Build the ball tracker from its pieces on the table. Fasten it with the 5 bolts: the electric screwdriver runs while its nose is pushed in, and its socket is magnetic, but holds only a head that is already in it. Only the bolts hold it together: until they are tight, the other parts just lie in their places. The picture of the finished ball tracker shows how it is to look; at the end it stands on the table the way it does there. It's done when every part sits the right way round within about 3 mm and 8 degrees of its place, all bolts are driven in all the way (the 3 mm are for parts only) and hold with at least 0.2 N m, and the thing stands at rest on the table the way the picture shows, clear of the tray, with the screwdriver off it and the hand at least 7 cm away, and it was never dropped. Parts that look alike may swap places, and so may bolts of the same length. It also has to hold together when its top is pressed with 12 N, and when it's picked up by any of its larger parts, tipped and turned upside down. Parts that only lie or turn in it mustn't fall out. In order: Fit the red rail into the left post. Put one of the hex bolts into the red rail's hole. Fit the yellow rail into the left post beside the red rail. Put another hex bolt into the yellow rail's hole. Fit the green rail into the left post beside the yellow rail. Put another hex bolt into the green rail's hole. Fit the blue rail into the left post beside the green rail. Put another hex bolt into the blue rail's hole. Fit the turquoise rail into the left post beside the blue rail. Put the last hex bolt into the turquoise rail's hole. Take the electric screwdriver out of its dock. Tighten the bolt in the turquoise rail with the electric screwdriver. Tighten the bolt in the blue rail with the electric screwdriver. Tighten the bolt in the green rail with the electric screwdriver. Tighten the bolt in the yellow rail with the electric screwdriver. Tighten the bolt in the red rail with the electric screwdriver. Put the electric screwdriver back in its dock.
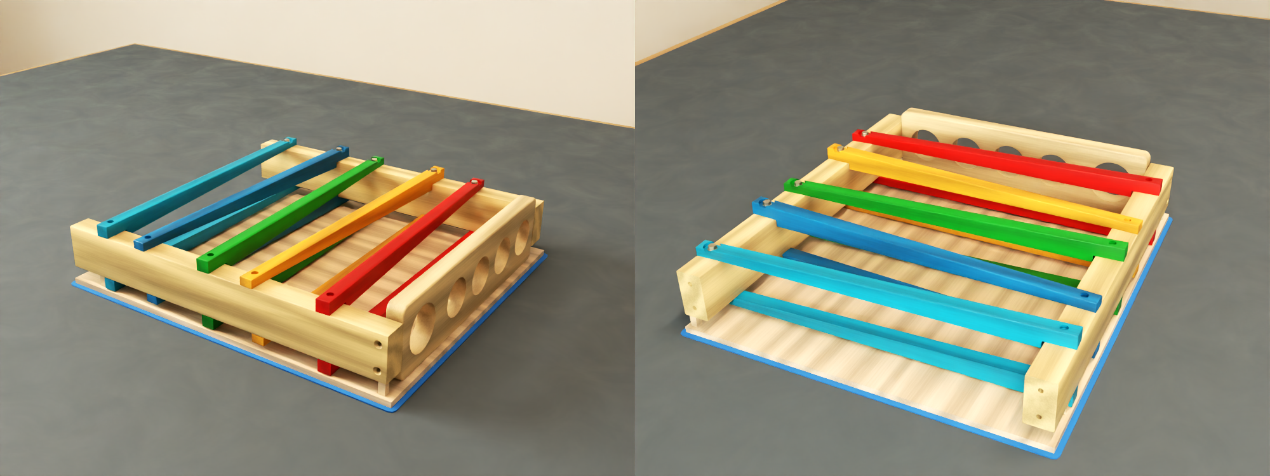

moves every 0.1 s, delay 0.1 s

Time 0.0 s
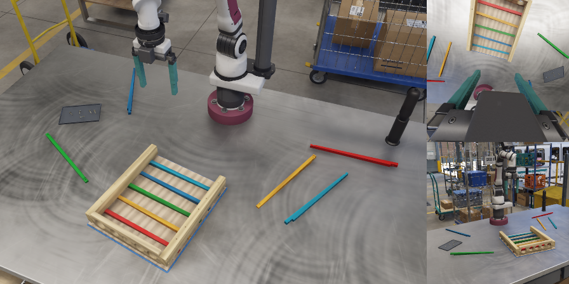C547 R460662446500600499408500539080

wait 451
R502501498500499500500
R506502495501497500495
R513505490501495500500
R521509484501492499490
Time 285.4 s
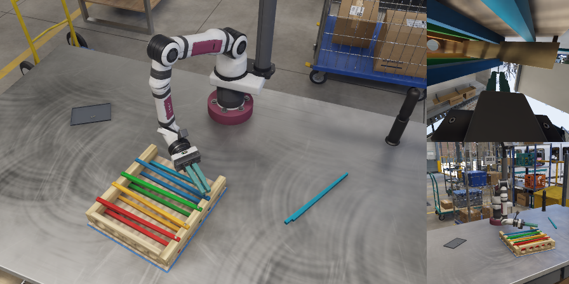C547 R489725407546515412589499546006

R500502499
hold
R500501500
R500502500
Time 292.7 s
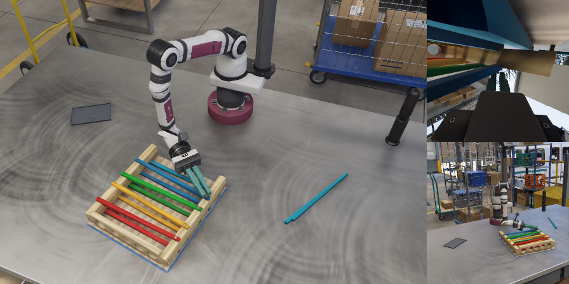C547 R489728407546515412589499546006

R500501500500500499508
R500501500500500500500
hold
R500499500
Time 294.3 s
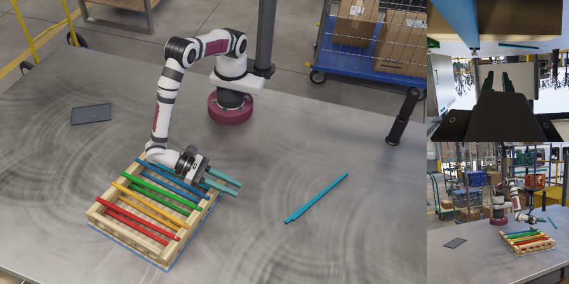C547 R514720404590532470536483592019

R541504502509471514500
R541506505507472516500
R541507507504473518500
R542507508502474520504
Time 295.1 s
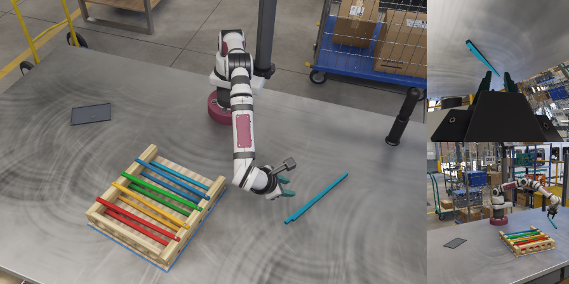C547 R551725409549578539471472592028

R545512516484481520500
R544514517481482518500
R542515519479485515500
R538515520479487511500
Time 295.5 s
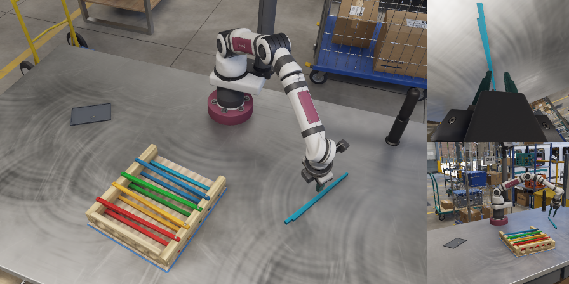C547 R571731416512596526453483586028

R531515518481489507500
R523515513485492504500
R515513508491495502500
R508510505495497500500
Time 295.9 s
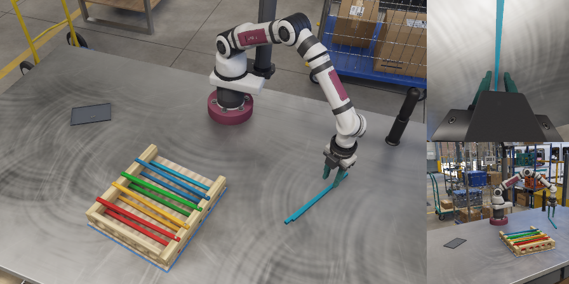C547 R583738423499600502441498581028

R503507502
R501504500
hold
hold
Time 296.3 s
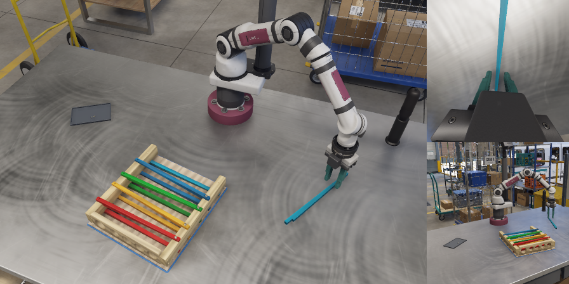C547 R585740424499600499439501580028

hold
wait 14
R500502500
R500504500500500500497
R499507500500500500507
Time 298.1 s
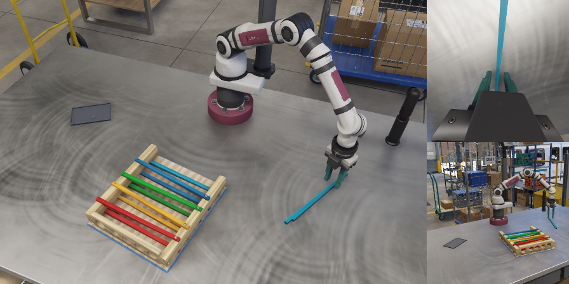C547 R585741424500600499440501580028

R499510500500500500504
R500510500
R501509500
R501507500
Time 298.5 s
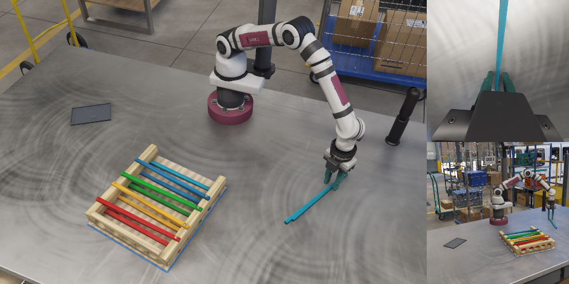C547 R585744424499600499440501580022

R500505500
hold
R500501500500500500503
hold
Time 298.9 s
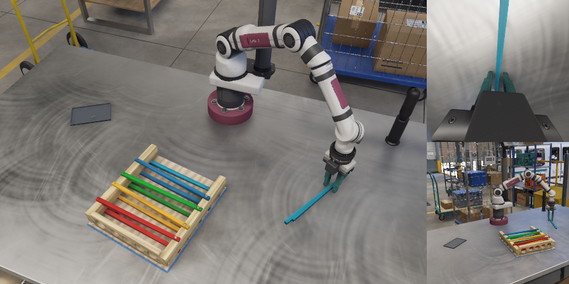C547 R585747424500600499440501580022

R500500500500500500478
hold
hold
hold
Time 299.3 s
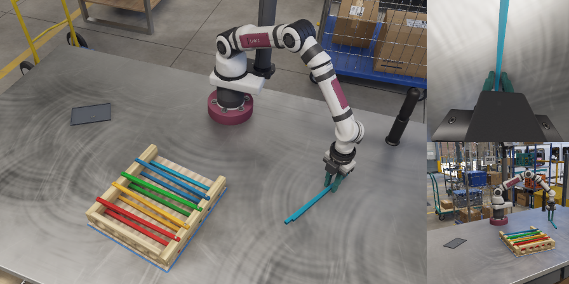C547 R585747424500600499440501580009

hold
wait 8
R500498500
R500495500
R498491499
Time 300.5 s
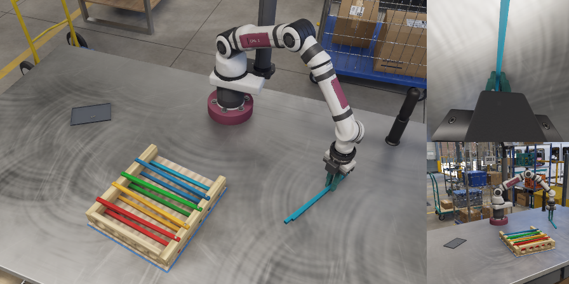C547 R585746424500600499440501580008

R495486498500501501500
R487482495502504502500
R478479491504507503500
R469478489505510503500
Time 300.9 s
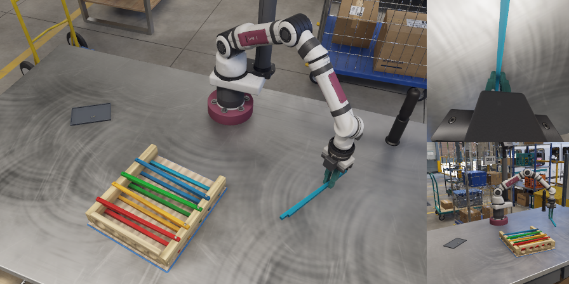C547 R581739422498600501443498582008

R461478488506513504500
R455479488508514505500
R451481488510515506500
R448484490511516506500
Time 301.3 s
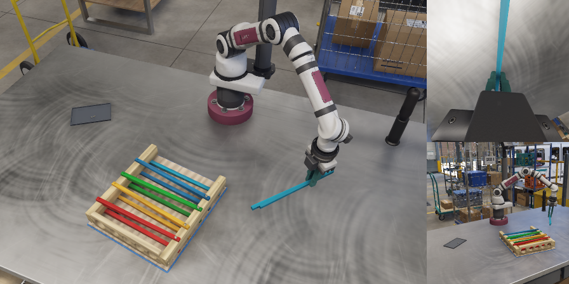C547 R563730417495599512460487591008

R447488493511517505500
R446491497512517504500
R446493501514517504500
R445493504515517503500
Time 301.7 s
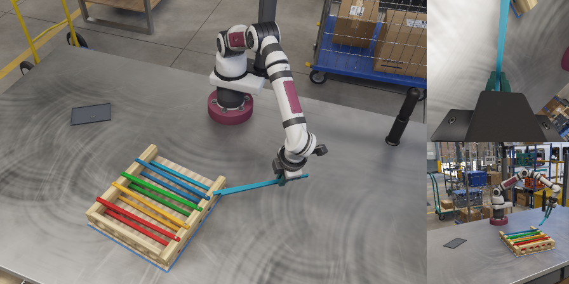C547 R539725415495595530486469594008

R446494506515518502500
R447494510515518501500
R447495513516518500500
R449497516516518499500
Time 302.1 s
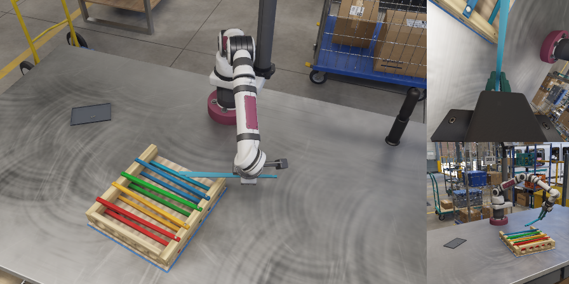C547 R516722419506586551511449585008

R452501517516518498500
R455506519516518496500
R458510522515517495500
R465512520512514496500
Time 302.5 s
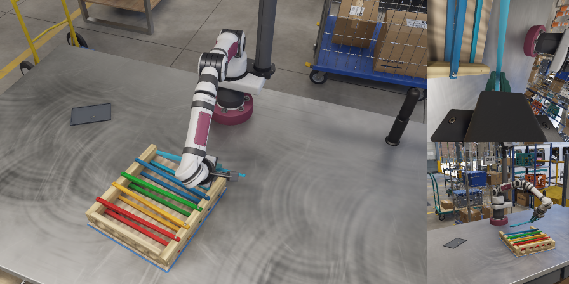C547 R496723427527571564529430565008

R473514515510510497500
R481515510507507498500
R489514507503504498500
R495510503501502499500
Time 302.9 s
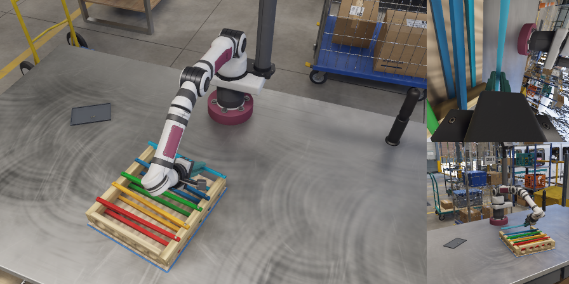C547 R485729433541561568534421551008

R499506500
R500503500
hold
hold
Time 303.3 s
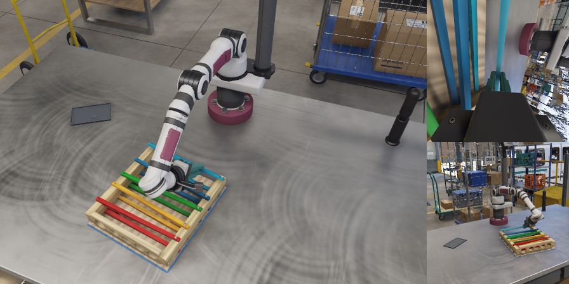C547 R485731434542561568534421551008

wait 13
R500501500
R501502500
R501503500
R501504500
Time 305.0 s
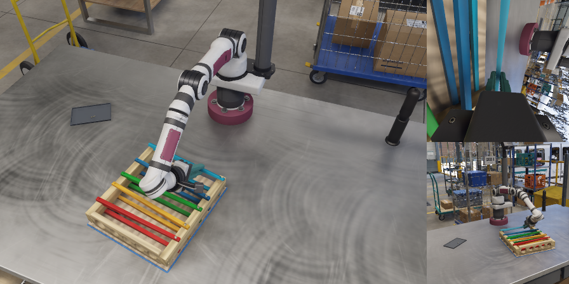C547 R485732434542561568534421551008

R500503499
R500501499500500500515
R500500500499500500505
R499500500497500502512
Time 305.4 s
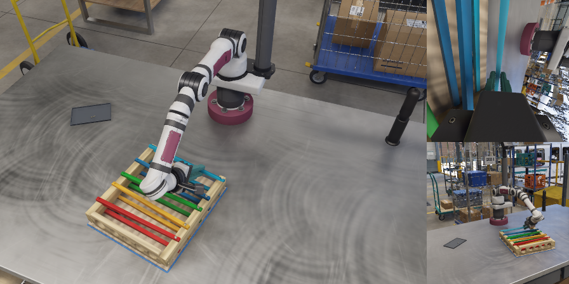C547 R485733433542561568534421551018

R499501500493500504500
R499502500486500508511
R499502499479500513500
R499502498474501516500
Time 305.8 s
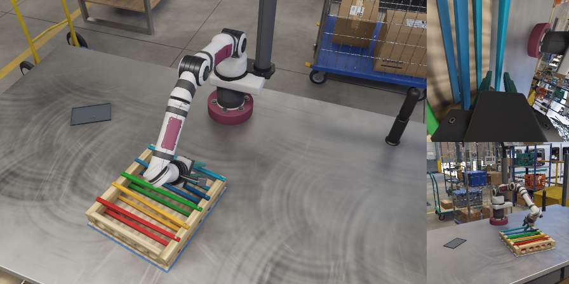C547 R485733434535574557540433562026

R498501497472501518500
R498501498472500518500
R498501499473499517500
R498501499477499514503
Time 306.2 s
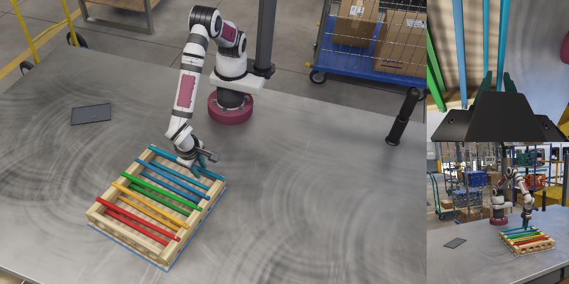C547 R484734433512597521553476581026

R499501499484500510500
R500500499491500506495
hold
hold
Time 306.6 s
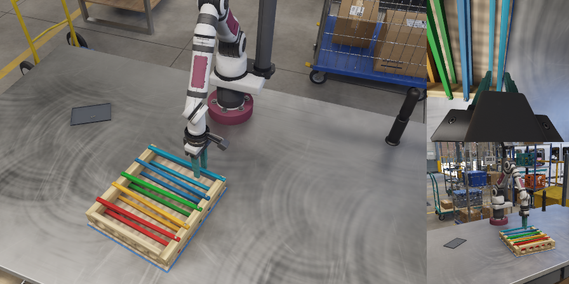C547 R484734432499600500555500584029

R499501500500500500506
hold
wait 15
R500500500500500500495
R501500501500499500500
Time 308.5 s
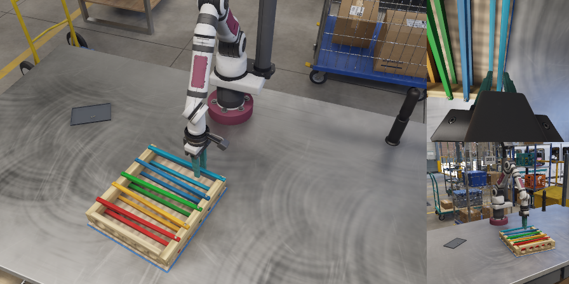C547 R484734432499600500555501584024

R502500503500497500476
R501500503
R501500502
hold
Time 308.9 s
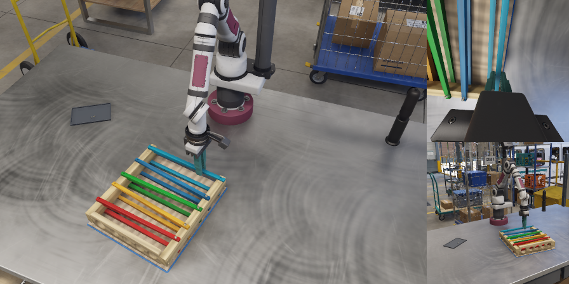C547 R485734433499600500552501585010

hold
R500499500
R499497500
R498496499
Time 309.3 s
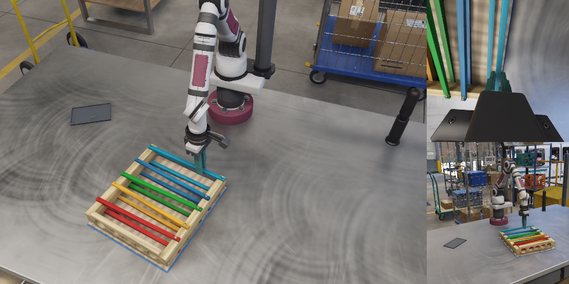C547 R485734433499600500553500585010

R496496497500499500500
R495496495
R495498494500499501500
R495500494
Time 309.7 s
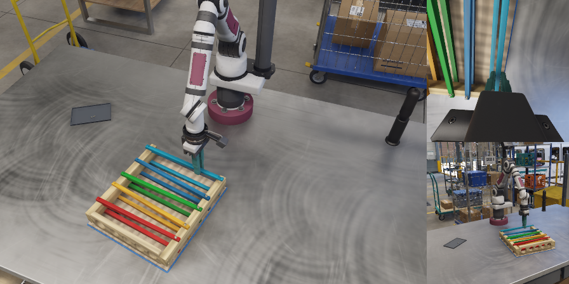C547 R483732432499600500552500586010

R496502496500499500500
R498502497
hold
hold
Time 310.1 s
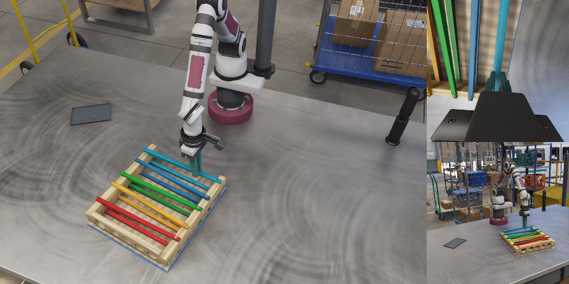C547 R481733430499600500551500586010

hold
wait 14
R500501500
R500502500
R500502500499500500500
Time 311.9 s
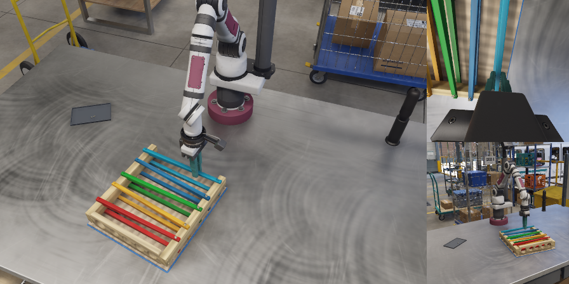C547 R482733430499600500551501586010

R500502500
hold
R500501500
R500501500
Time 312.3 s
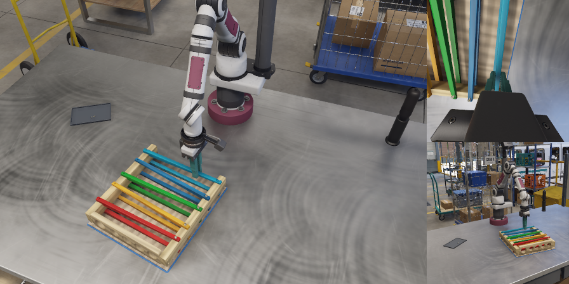C547 R482734430499600499551501586010

R500501501
hold
hold
hold
hold
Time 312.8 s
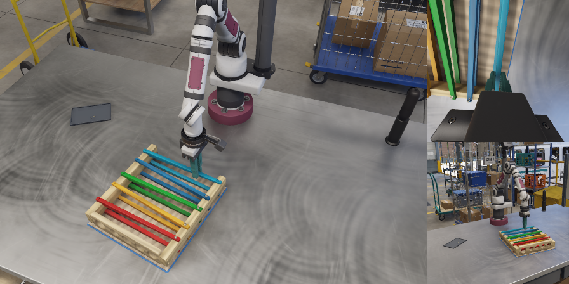C547 R482734430499600499550501586010

hold
hold
hold
hold
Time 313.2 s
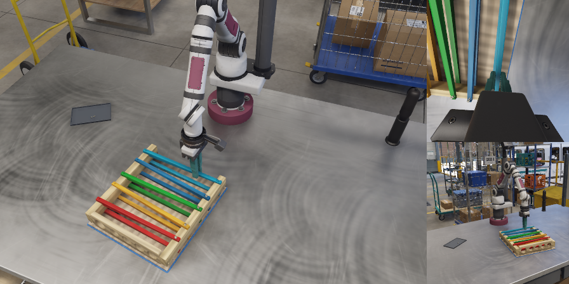C547 R482734430499600499550501586010

hold
hold
hold
hold
hold
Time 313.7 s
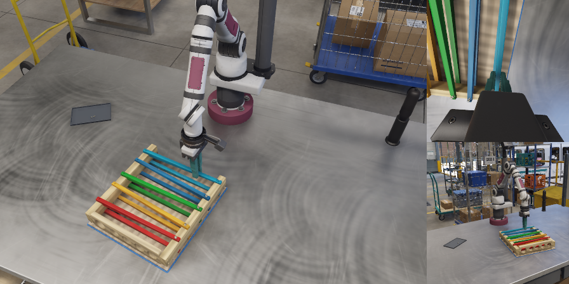C547 R482734430499600499550501586010

hold
hold
hold
hold
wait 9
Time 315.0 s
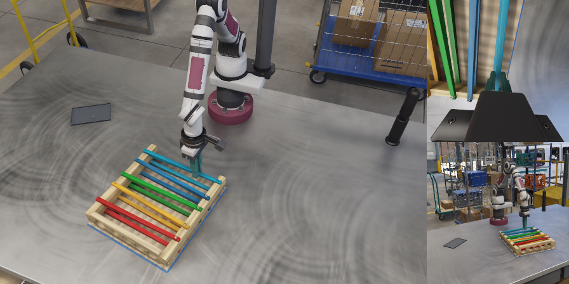C547 R482734430499600499550501586010

hold
hold
hold
hold
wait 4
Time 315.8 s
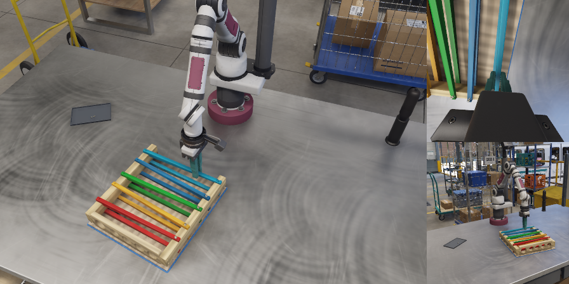C547 R482734430499600499550501586010

hold
hold
hold
hold
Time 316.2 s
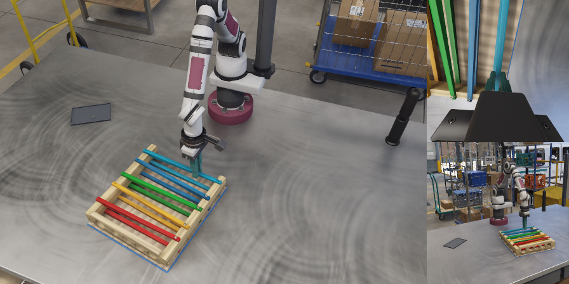C547 R482734430499600499550501586010

hold
hold
hold
hold
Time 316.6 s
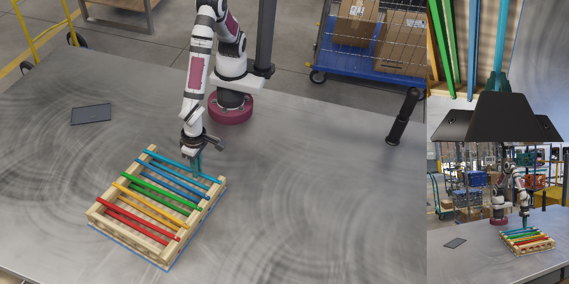C547 R482734430499600499550501586010

hold
hold
hold
hold
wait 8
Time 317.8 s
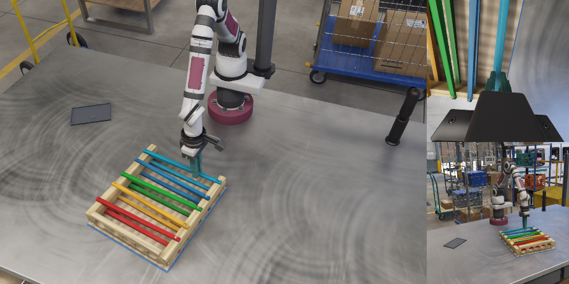C547 R482734430499600499550501586010

hold
hold
hold
hold
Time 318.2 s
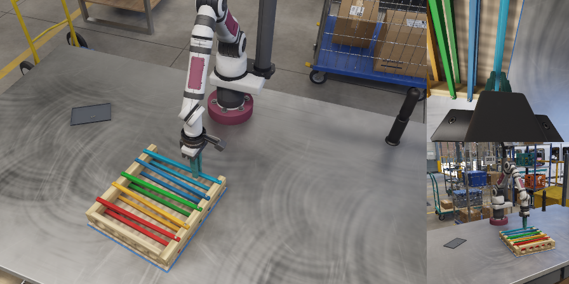C547 R482734430499600499550501586010

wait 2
R499500500500501499514
R499500500500501499509
R500501500500500500500
hold
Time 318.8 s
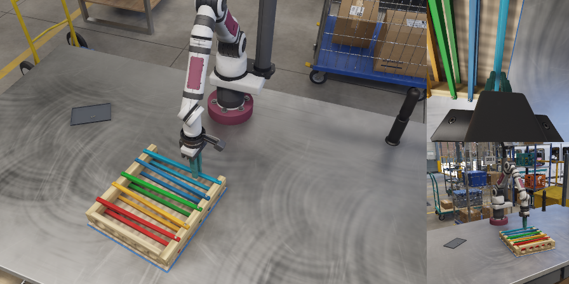C547 R481734430499600499551501586018

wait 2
R500499500
R500496500
R500492500
R499488500
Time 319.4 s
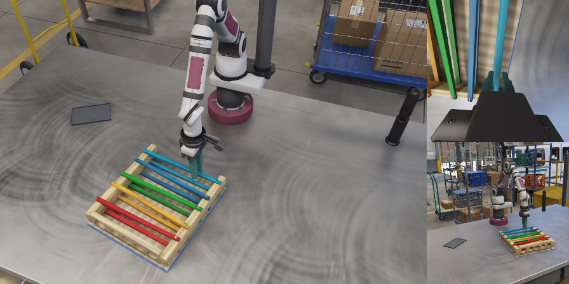C547 R482734430499600499551501586019

R495485499500503500500
R488484499500506500500
R478485500500511500503
R467488502501516500500
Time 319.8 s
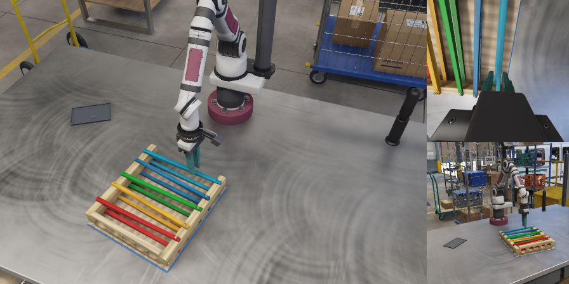C547 R479727430499600499555501584019

R457491504501521500500
R451494507500524500495
R448496511500525501494
R448498513501525501500
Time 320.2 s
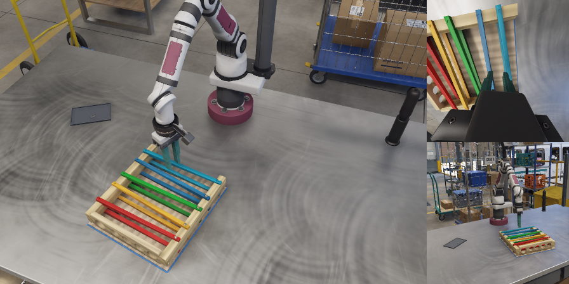C547 R461723432500600500577500564021

R448501516501525501500
R449502519501525501500
R450504522500524501500
R451505525500524501500
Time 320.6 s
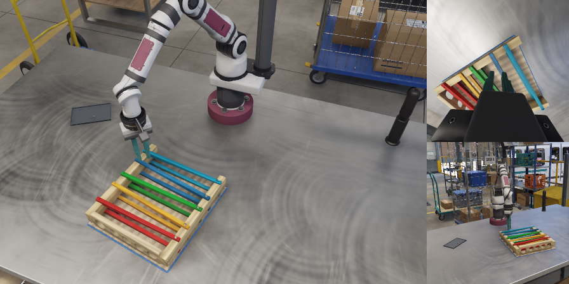C547 R439723440501600501595499530016

R452506529501524502503
R454506532501523502500
R456506534501523501500
R459506536501523501495
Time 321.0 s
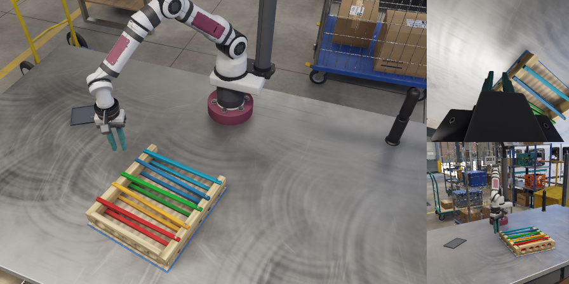C547 R418725453500600501600500495019

R461506538501522501500
R463507541501522501500
R465509543501521501500
R467510543500521501500
